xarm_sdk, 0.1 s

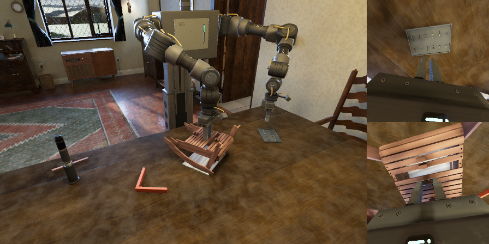R 565 -123 140, 0 1 -100, 54 -84 0, 27. L 505 305 107, 0 0 -100, 68 -73 0, 10. Base. Camera 1287 -552 657, -81 34 -47, 40 92 -2
right.set_servo_cartesian([564.5, -123.3, 139.6, -179.8, -0.3, 32.8])
right.set_gripper_position(206)
left.set_servo_cartesian([504.6, 305.2, 107.4, 180.0, -0.1, 42.9])
left.set_gripper_position(75)
base.move(0.0, 0.0, 0.0)

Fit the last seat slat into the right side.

right.set_servo_cartesian([564.6, -124.2, 145.5, -179.7, -0.3, 32.8])
left.set_servo_cartesian([504.7, 305.5, 107.5, 180.0, -0.1, 42.9])
left.set_gripper_position(76)
